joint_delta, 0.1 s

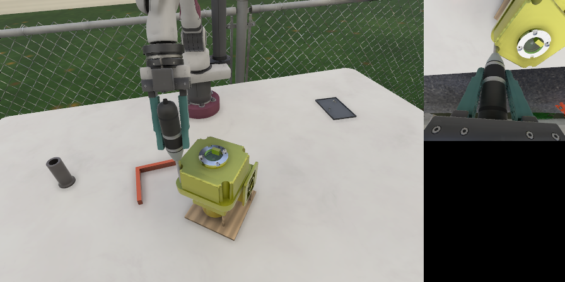R joints 15 26 83 -13 55 -19, 517 -131 267, 41 -7 -91, 21 98 1, 36. Camera 866 -125 561, -74 15 -65, 22 97 -4

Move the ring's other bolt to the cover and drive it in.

R499498499496502503464
